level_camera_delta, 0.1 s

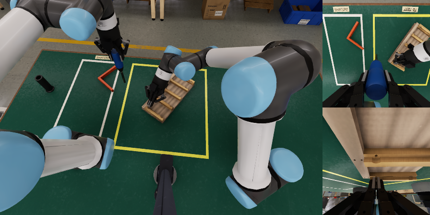R -54 790 449, -40 75 -53, 79 -1 -61, 2. L -187 535 528, 0 100 1, 99 0 -10, 35. Camera 845, 0 88 47, 100 0 0

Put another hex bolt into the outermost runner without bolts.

R500502500500500500498 L500499500500500500485
